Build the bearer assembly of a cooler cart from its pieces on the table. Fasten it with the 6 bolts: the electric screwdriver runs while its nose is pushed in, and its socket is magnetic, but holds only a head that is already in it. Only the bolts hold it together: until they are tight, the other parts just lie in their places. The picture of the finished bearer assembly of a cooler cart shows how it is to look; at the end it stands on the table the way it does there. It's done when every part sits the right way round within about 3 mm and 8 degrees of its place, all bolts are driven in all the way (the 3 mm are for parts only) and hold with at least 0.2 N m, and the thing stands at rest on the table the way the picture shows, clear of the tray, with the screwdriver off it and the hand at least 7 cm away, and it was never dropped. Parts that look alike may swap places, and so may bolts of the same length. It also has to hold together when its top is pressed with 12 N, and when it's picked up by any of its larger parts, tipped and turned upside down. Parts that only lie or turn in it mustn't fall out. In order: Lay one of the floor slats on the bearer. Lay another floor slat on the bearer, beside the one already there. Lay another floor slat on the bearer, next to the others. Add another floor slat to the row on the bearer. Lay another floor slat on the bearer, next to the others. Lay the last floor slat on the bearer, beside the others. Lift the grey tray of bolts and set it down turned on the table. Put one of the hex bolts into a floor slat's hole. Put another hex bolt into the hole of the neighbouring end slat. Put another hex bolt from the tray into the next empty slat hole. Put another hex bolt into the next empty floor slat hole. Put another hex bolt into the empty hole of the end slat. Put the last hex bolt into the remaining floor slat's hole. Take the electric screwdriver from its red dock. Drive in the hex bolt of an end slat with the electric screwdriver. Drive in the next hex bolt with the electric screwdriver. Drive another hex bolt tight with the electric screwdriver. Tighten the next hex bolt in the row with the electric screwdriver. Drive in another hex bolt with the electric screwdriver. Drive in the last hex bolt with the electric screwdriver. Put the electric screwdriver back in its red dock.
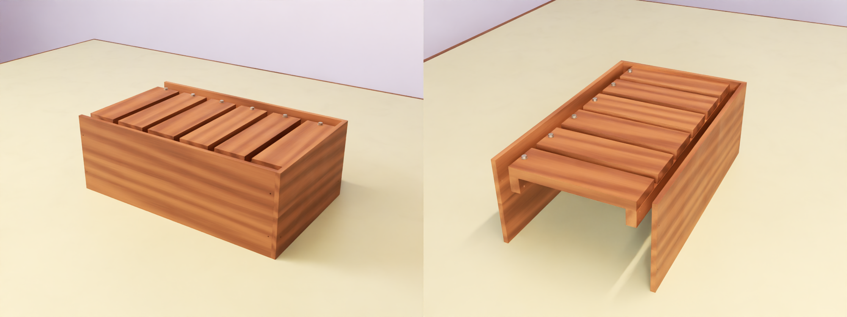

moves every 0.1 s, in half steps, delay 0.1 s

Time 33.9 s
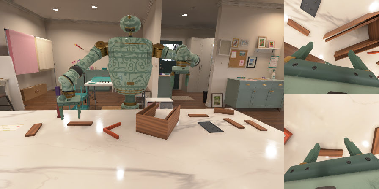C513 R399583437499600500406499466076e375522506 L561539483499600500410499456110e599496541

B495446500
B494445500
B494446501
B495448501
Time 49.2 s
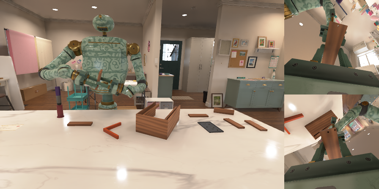C513 R430538482593535510508454588043e320527518 L433532478406467489494547412043e504550554

L499498502500500500490
hold
hold
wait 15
R500500500500500500521
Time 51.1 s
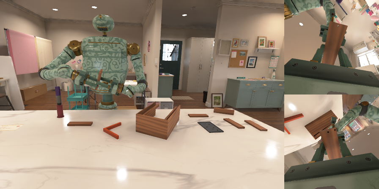C513 R430538482593535510508454588043e320527518 L433532478406467489494547412043e504550554

hold
hold
hold
R497498501
R485492501
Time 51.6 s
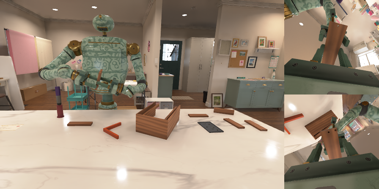C513 R430538482593535510508454588064e320527518 L433531478406467489494547412043e504550554

R471488497
R465486497
R467486498 L502500501
R475490499 L509502499498500499500
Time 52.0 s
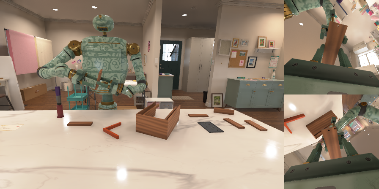C513 R424536481593535510508454588064e315524520 L432531478406467489494547412043e504550554

R483494500499500502500 L516506498498500495500
R479496498494498504500 L529512492497498486500
R474498496488494508500 L544518487492498476500
R467506496478490513500 L559526480488498465500
